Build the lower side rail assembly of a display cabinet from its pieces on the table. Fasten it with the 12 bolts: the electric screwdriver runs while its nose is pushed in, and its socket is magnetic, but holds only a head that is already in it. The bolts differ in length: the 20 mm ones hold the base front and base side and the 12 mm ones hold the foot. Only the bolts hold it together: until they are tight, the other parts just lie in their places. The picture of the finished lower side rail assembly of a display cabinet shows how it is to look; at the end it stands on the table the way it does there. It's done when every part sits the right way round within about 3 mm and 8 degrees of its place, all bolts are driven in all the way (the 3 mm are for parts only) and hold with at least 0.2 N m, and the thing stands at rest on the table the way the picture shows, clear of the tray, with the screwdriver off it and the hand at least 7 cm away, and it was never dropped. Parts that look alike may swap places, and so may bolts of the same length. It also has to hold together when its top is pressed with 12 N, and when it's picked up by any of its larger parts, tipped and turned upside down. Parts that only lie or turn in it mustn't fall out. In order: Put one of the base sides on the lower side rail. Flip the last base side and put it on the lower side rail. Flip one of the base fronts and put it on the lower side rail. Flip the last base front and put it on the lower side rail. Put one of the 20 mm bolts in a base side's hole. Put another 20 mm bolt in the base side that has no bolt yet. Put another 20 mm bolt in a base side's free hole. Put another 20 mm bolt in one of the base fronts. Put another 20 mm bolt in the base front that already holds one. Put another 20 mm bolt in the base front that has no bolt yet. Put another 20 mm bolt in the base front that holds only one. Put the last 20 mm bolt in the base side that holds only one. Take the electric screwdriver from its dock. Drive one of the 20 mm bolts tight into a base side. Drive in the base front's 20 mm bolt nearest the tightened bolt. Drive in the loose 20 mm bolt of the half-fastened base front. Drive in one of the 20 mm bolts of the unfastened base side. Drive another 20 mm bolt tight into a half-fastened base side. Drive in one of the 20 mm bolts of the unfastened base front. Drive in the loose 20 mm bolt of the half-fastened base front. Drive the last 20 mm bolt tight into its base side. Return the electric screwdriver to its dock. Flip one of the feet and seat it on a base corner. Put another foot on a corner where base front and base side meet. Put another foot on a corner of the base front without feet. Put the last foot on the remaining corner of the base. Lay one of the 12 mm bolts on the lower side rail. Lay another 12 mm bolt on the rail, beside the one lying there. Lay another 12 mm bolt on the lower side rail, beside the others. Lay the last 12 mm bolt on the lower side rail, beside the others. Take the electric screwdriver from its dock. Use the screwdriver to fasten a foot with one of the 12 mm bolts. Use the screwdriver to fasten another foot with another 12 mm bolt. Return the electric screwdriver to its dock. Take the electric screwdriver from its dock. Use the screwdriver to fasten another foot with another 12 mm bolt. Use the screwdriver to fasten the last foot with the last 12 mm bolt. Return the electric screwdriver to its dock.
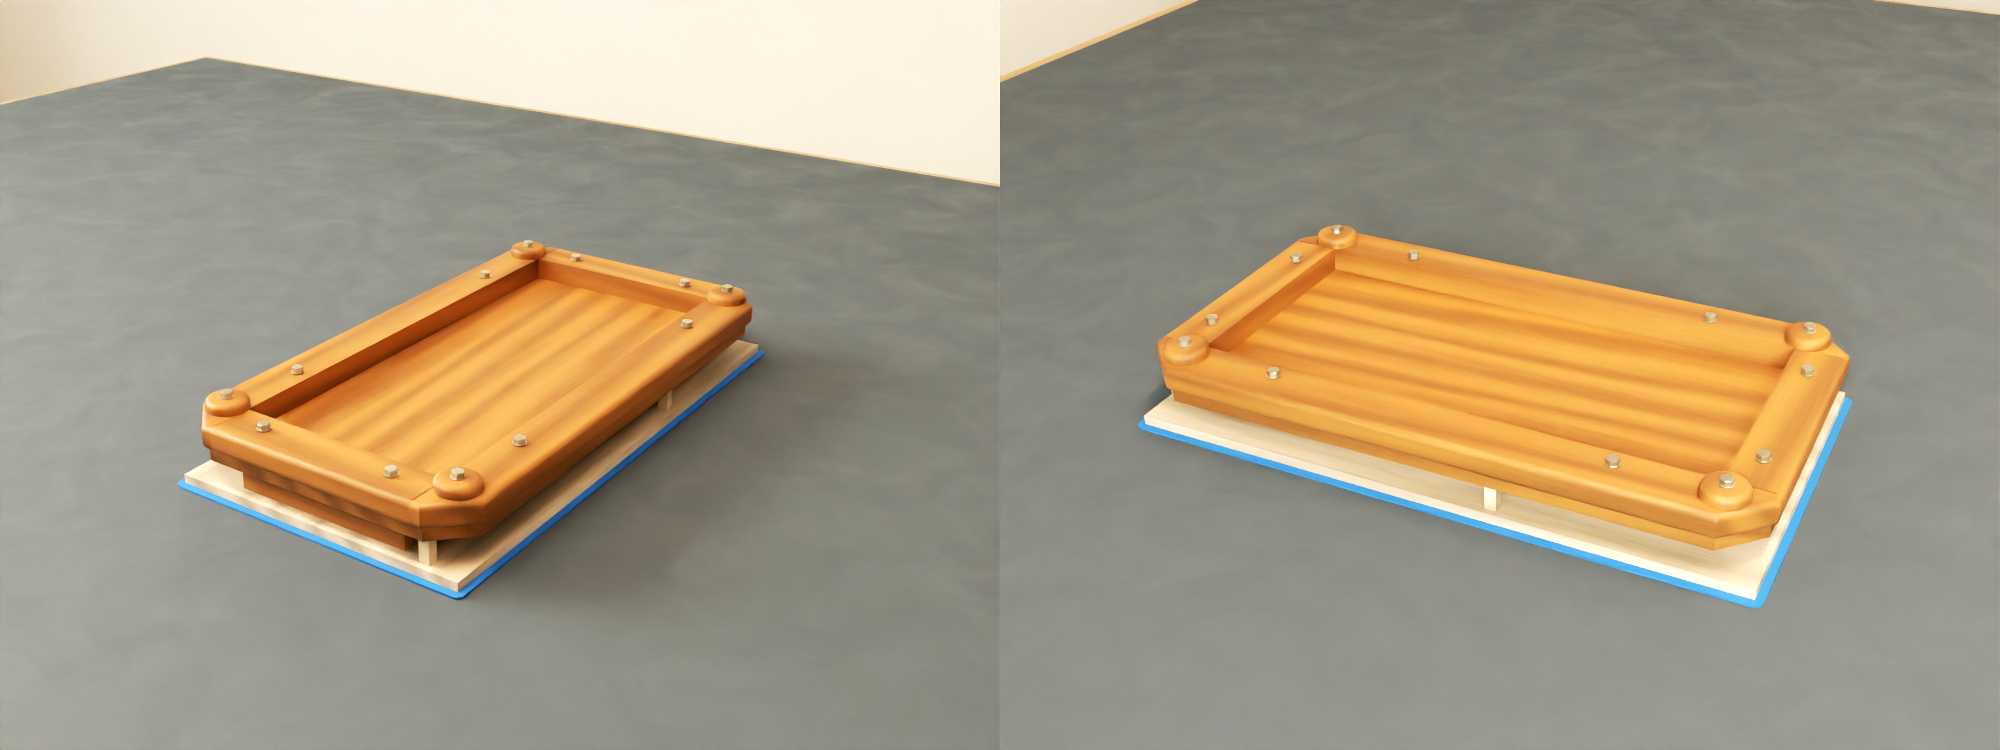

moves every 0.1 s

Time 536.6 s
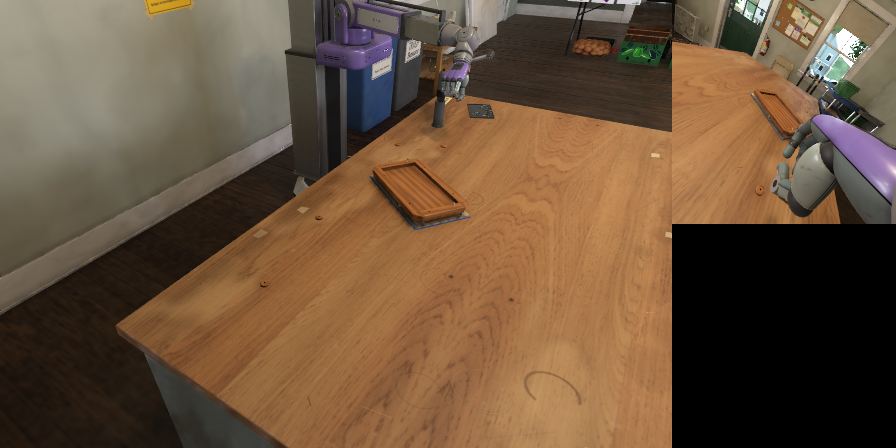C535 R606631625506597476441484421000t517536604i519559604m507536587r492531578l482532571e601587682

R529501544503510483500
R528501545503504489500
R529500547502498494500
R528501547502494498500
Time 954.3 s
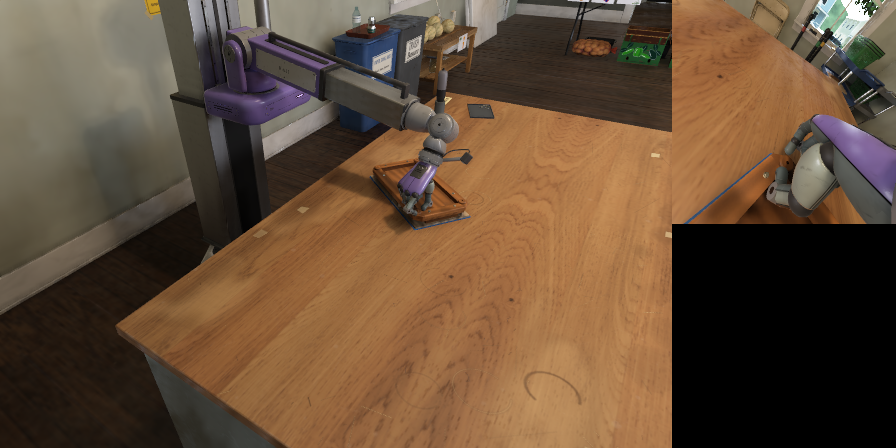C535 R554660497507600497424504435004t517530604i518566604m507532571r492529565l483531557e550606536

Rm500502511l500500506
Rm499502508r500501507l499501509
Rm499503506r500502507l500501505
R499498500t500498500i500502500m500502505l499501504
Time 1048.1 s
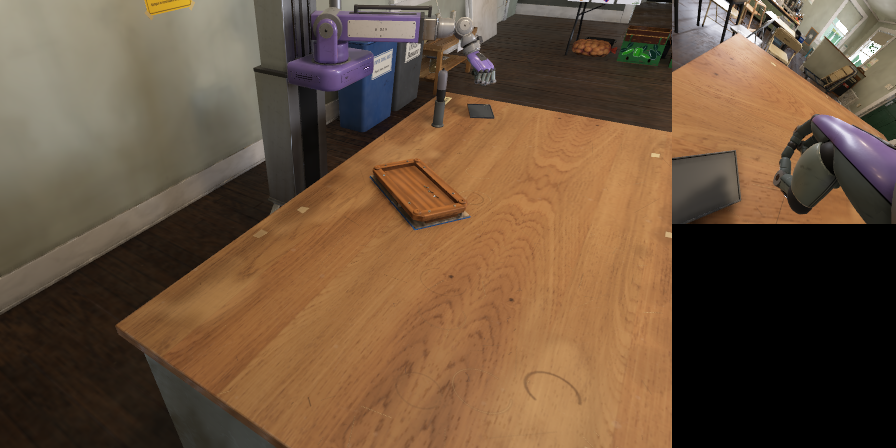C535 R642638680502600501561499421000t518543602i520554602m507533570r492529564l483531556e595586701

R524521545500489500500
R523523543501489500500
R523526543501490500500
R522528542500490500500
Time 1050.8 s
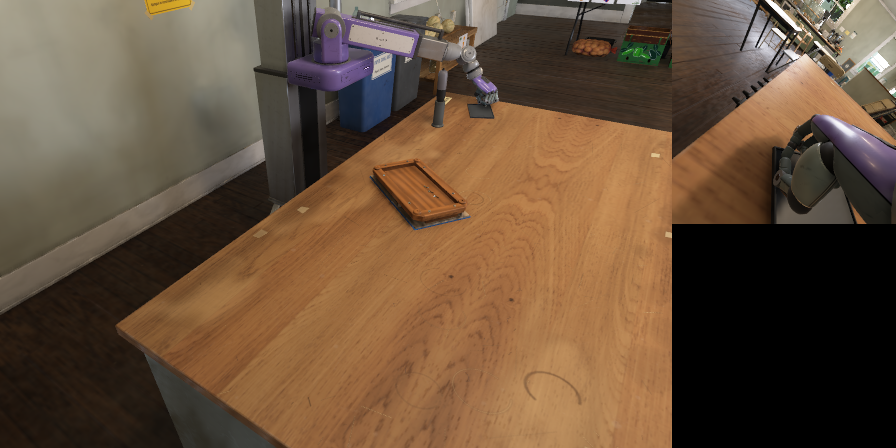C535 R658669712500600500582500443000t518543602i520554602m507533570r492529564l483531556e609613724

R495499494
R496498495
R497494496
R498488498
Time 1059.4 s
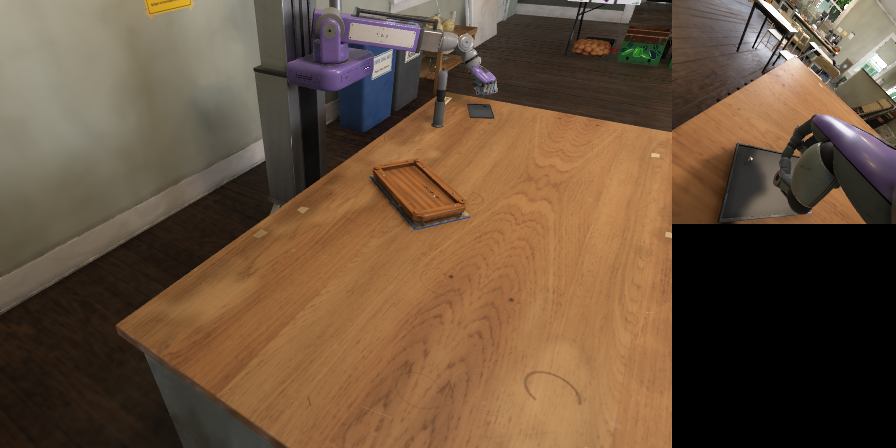C535 R652655704500600500582500443000t518543602i520554602m507533570r492529564l483531557e603602717

R500480501500499499500t500499500i500501500m500501507r499500503l500501504
R501472502501491501500t500494503i499505502m500501513r499501510l500501511
R503472504503478506500t500493502i499506502m500503511r500501508l500500508
R505478506504468508500m500503509
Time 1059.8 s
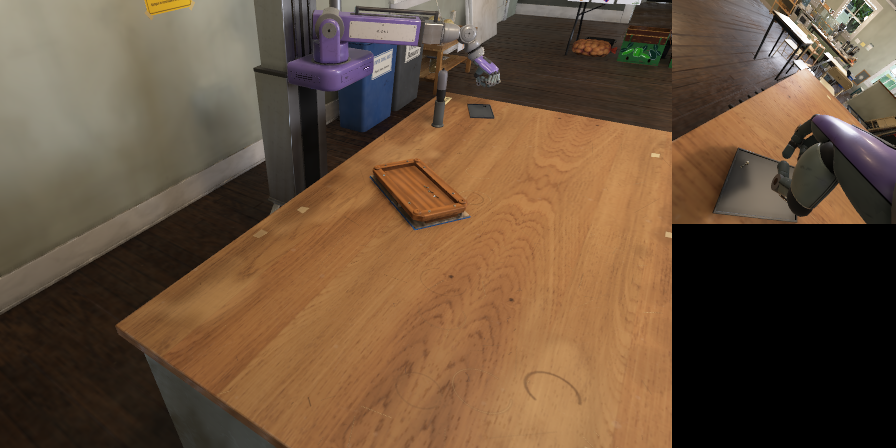C535 R653645705495600501591505460000t518537604i519559604m507535582r492530574l483531565e603593714

R506488506505462508500m499503506r500501503l500500502
R505496506505460505500r500501503l500501503
R504499505505460501500
R502502506505461496500r500501502l499501504
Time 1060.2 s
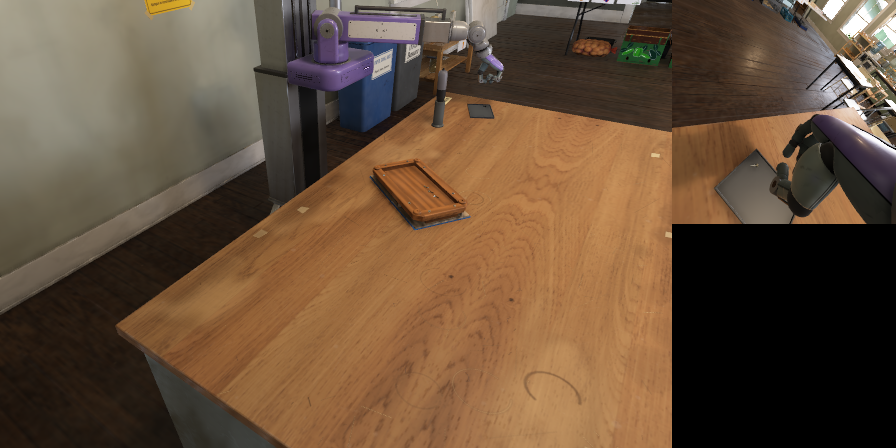C535 R655644708489599502598511514000t518536604i519560604m506537587r492531577l483532568e609590704

R502508506506461493500
R502520505507464493500
R502536504507470494500
R502545503506479497500
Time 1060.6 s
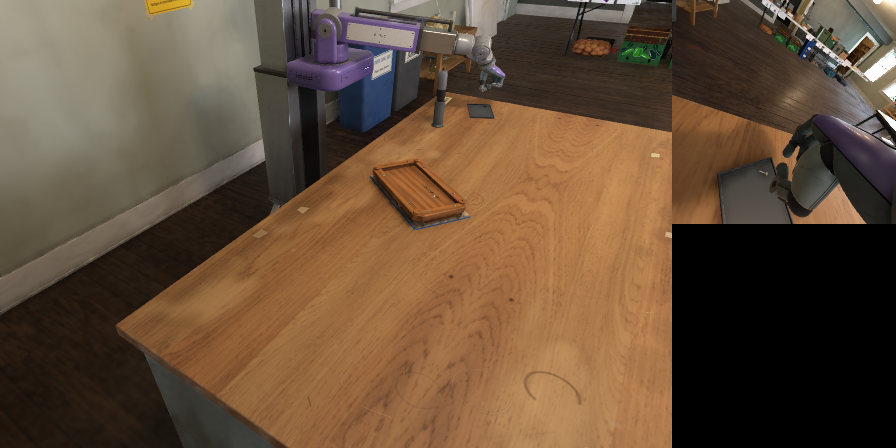C535 R657654710496600506582500557000t518536604i519560604m506537587r492532578l482532570e613598694

R502543502504490501500
R501533501502497503500
R499525500501499502500
R498516500
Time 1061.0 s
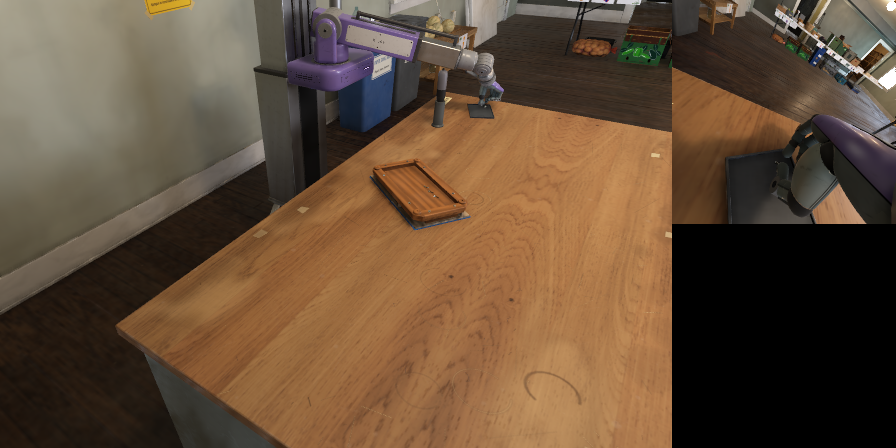C535 R657667711493599508578500562000t518536604i519560604m506537587r492532578l482532570e617611691

R499507500
hold
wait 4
R499500499
R499502499
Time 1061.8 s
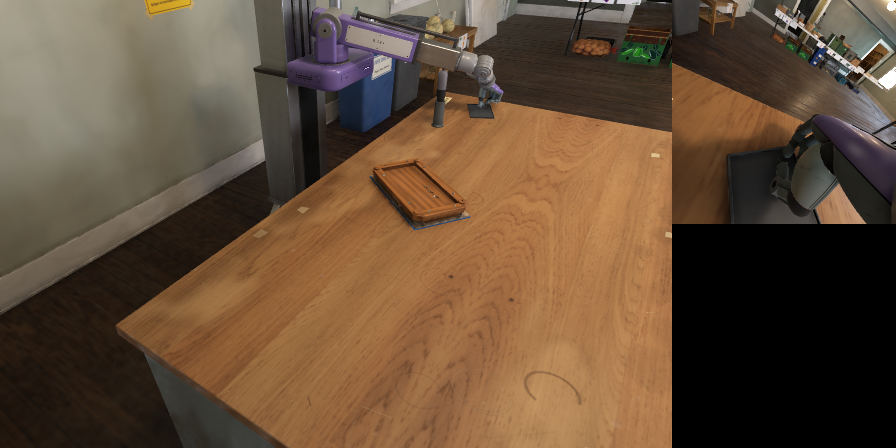C535 R657669711493599508578500562000t518536604i519560604m506537587r492532578l482532570e617613691

R499504500
R499504500
R499504500
hold
Ri499500500
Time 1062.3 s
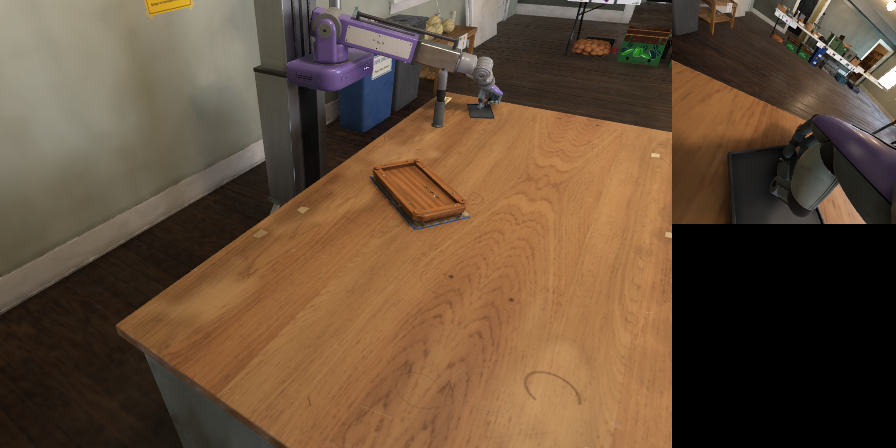C535 R657670711493599508578500562000t518536603i519560603m506537587r492532578l482532570e617615691

R500502500
Ri499500501
R500501500t499500502
Rt499502501i500498500
Rt500502500m500499500l501500500
Rt501504498i501496498m501498496r500499496l501500497
Rt501505498i501495498l502499496
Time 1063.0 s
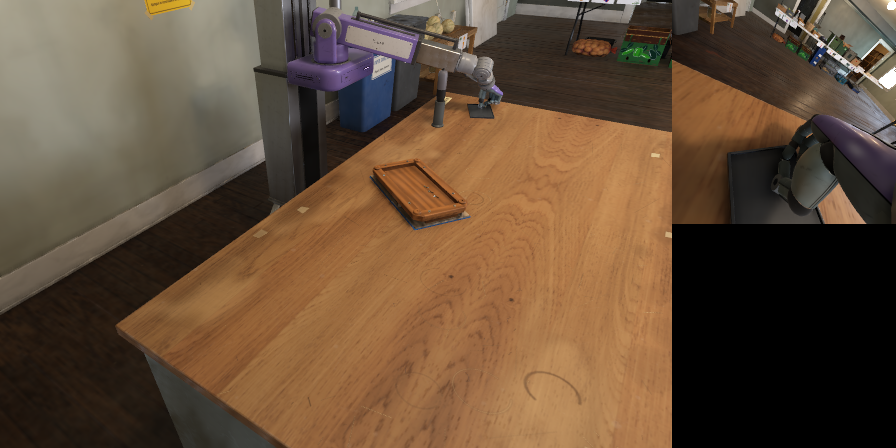C535 R657670711493599508578500562000t518539602i519556602m506535585r492531576l482532568e617615692

R499500499i501496498m500498496r500499496
Rt500504500i500497499m500498496r500499496l502499496
R499500500m500498496r500499496l501499496
R499501500m500499496r500499496l501499496
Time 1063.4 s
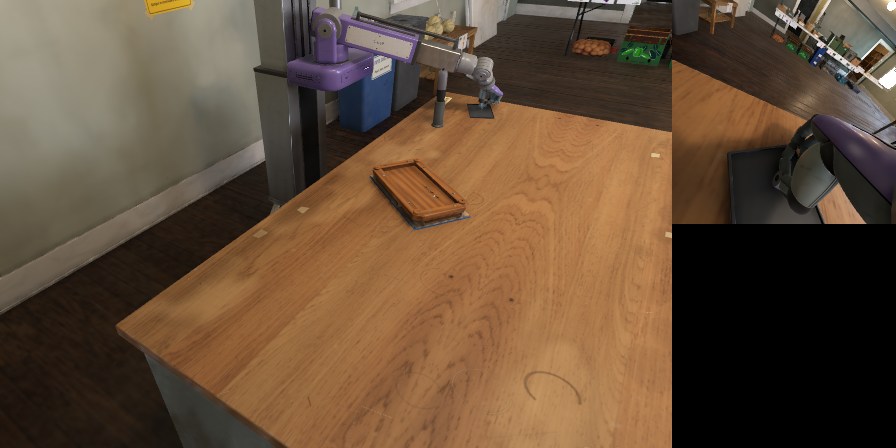C535 R657670711493599508578500562000t518542602i520554602m507533580r492530572l483530563e617615691

Rt500503499i500498499m500499496r500499496l501500497
Rt500504499i500497499m500499496r500499496l501500498
Rm500499496r500499496l500500498
Rm500499496r500499496l500500498
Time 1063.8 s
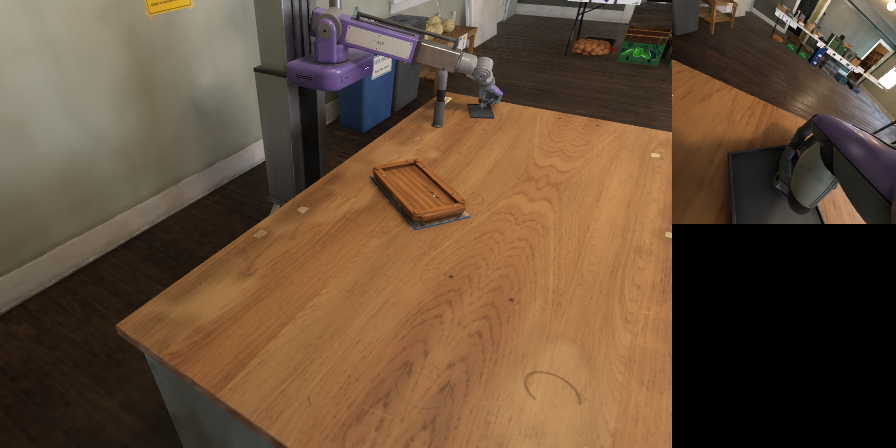C535 R657670711493599508578500562000t518542602i520553602m507532575r492529568l483530560e617615691

Rm500500496r500500496
Rl501501498
Rm500501498r499500497
Rm500501498r499500497l500501499
Rt501504498
Rm500500499
R499500499500501500500
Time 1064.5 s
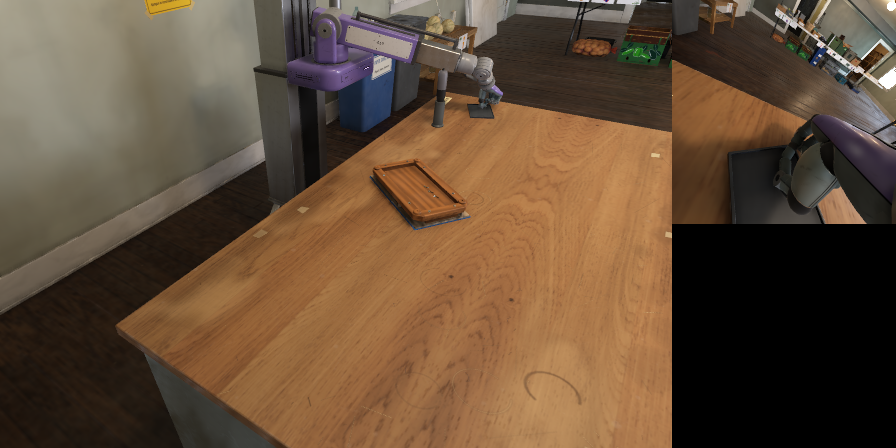C535 R657670711493599508578500562000t518542602i520553602m507533570r492529564l483531556e617615691

R498492496500502500500
R496480491500504500500
R493470481500508499500
R489465470500513499500
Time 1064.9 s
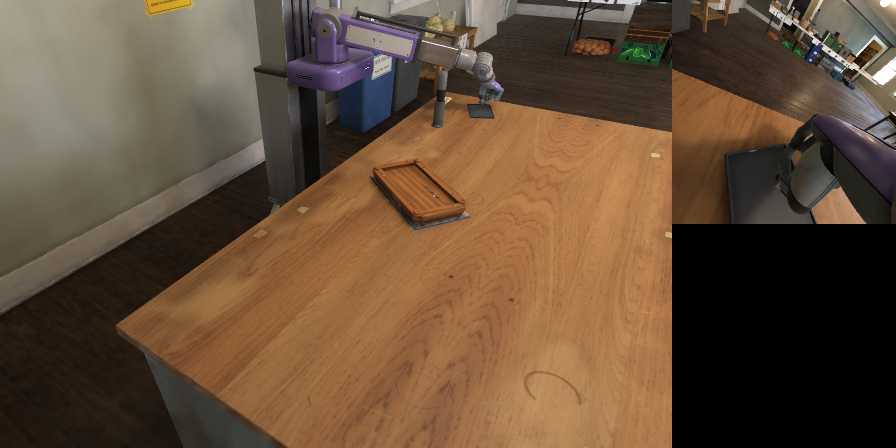C535 R656663707494599509582500557000t518543602i520554602m507533570r492529564l483531556e614609689

R487464463499516500500
R487464460499518500500
R486466460500518500500
R484467458500518500500
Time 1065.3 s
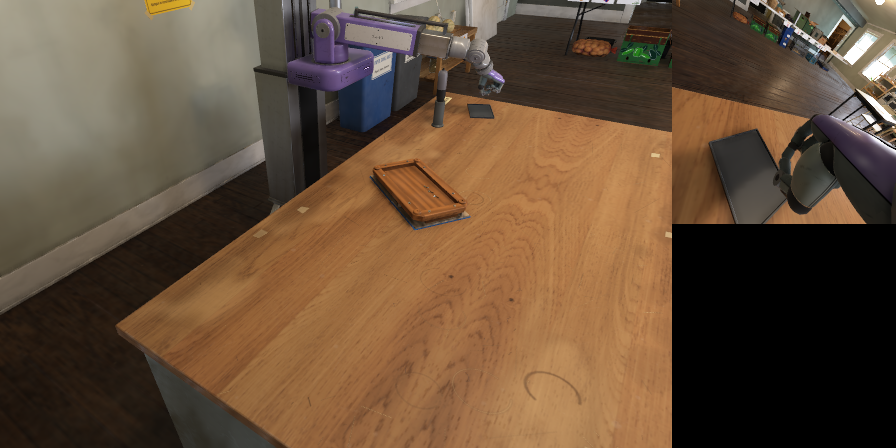C535 R651649691497599510593500536000t518543602i520554602m507533570r492529564l483531556e604597681

R484470457500518501500
R483473456499519501500t500504497
R482477455499520500500
R481480453499520500500
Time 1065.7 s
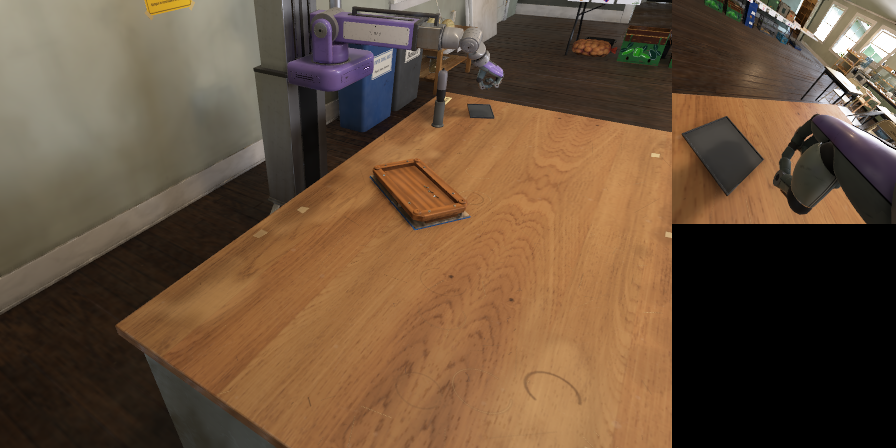C535 R645639676498599511599500513000t518543602i520554602m507533570r492529564l483531556e595588672

R481484452500520500500
R480487451499521500500
R479491450499521500500
R478495450499521501500
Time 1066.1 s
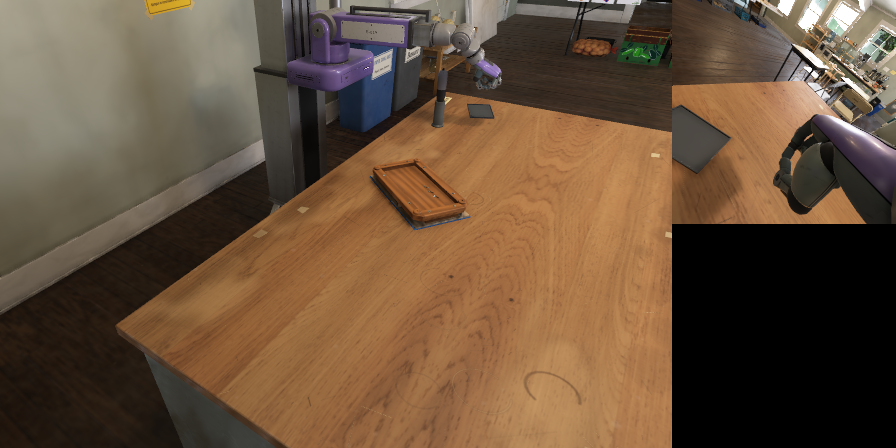C535 R637633654502599510598500481000t518543602i520554602m507533570r492529564l483531556e586584663

R477498450499521501500
R476499451499521500500
R475500452499521500500
R474501453499520500500
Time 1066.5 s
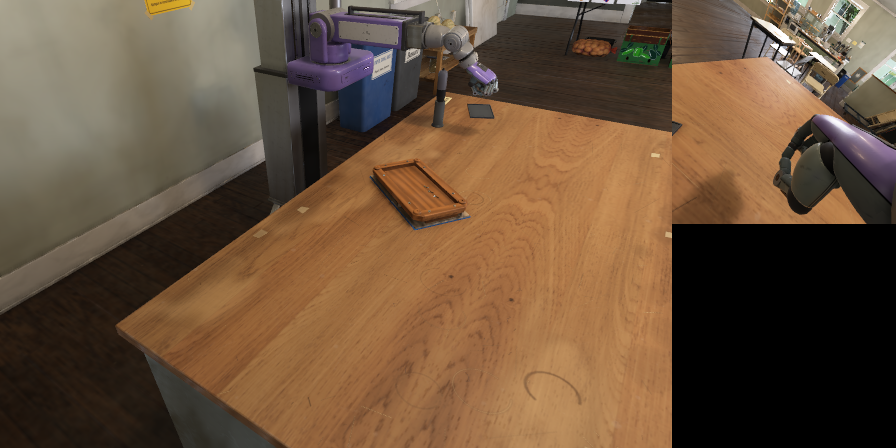C535 R629632636505599510590500456000t518543602i520554602m507533570r492529564l483531556e579583654

R473500453499520501500
R473500453499521501500
R472500453499521501500
R471500453499521500500
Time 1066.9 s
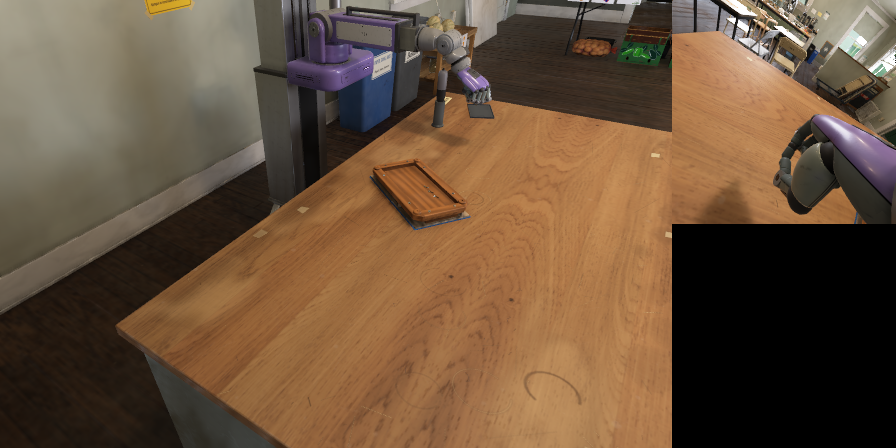C535 R617632615507599508571500430000t518543602i520554602m507533570r492529564l483531556e572583645

R470500454499521500500
R470500455499521501500
R470500455499521501500
R469501455499522501500
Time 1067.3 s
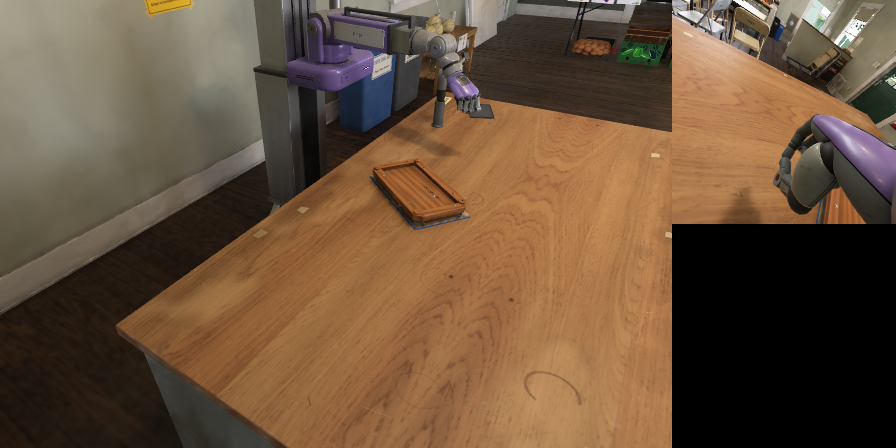C535 R605632596509599505548500412000t518543602i520554602m507533570r492529564l483531556e567583635

R468503457499522501500
R468506458499522501500
R468510459499522500500
R467513459499522500500
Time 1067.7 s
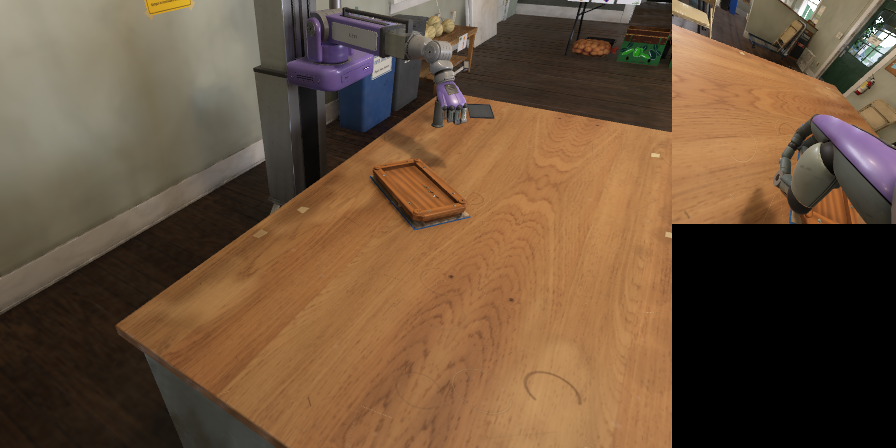C535 R592635578510599502519500402000t518543602i520554602m507533570r492529564l483531556e563585624

R467517460500522501500
R468520461500521501500
R469523462499521501500
R470526465499521501500i500498499
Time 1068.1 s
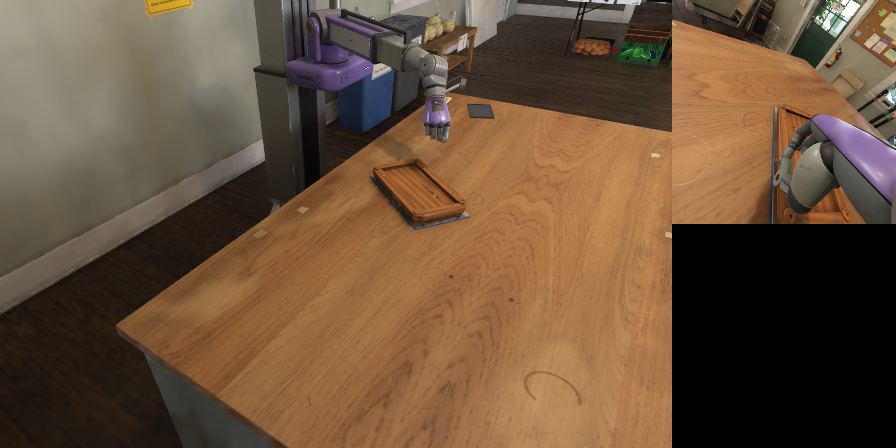C535 R579643562511599500489501401000t518543602i520554602m507533570r492529564l483531556e560592612

R470529466499521501500
R471531467499520501500
R474530469500518501500
R477528473500516501500
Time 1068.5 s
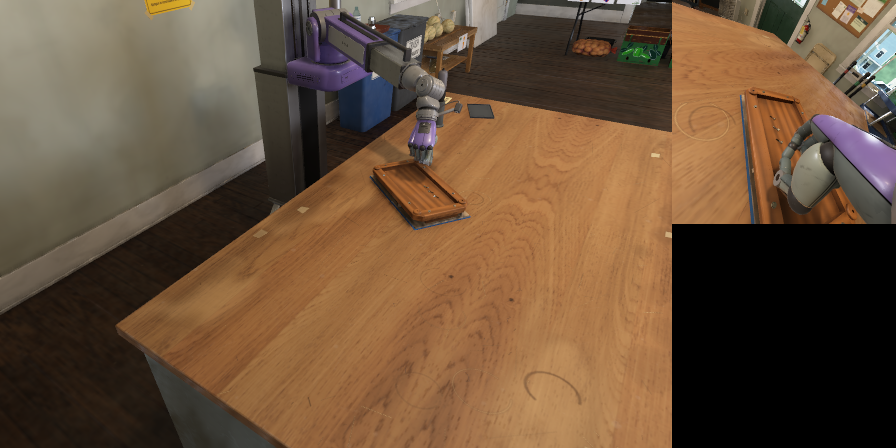C535 R567655548510599497462501408000t518543602i520554602m507533570r492529564l483531556e558602599

R484522481500512501500
R491515489499507501500t500505497
R496511496
R498510499
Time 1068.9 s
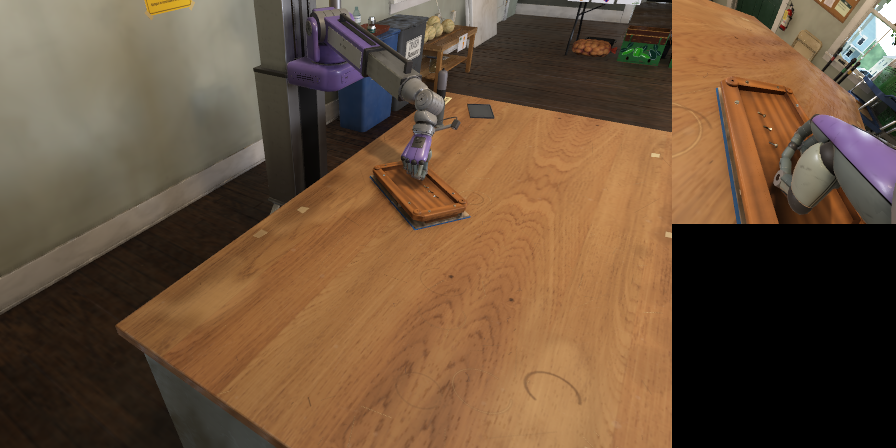C535 R563661543509600495452500413000t518543602i520554603m507533570r492529564l483531556e557608593

R500507500t501504497
hold
R500499501
hold
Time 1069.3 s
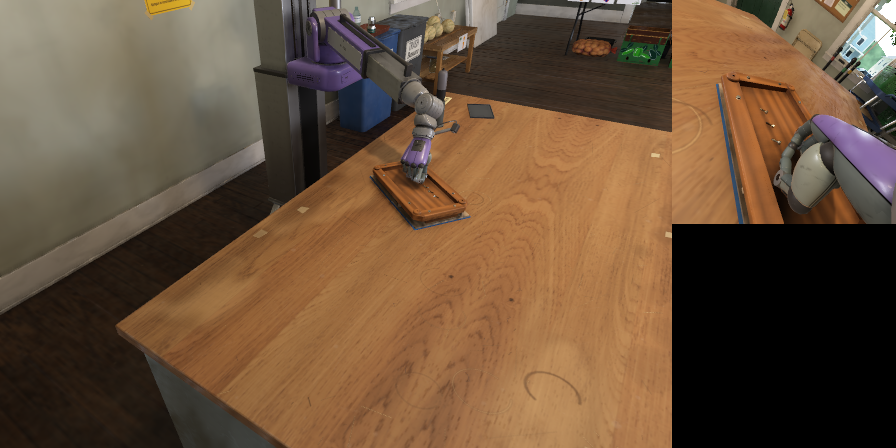C535 R563664543508600495451500413000t518543602i520554603m507533570r492529564l483531556e558610593

hold
Rt500503498
Rt500501500i500499500r500500499
Rt500499500i500501500r500500499
Rr499500500
